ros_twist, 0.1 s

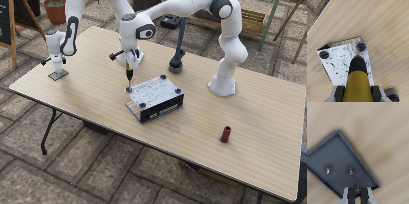R 421 -702 34, 0 0 -100, -74 -67 0, 7. L 483 -116 307, 0 0 -100, -71 -71 0, 37. Camera 1611 505 1215, -68 -28 -68, -42 91 5

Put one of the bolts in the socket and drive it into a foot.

right_twist: {linear: {x: 0.000, y: 0.000, z: 0.000}, angular: {x: 0.00, y: 0.00, z: 0.00}}
right_gripper: {position: 0.008}
left_twist: {linear: {x: -0.001, y: -0.008, z: -0.001}, angular: {x: 0.00, y: 0.00, z: 0.00}}
left_gripper: {position: 0.000}
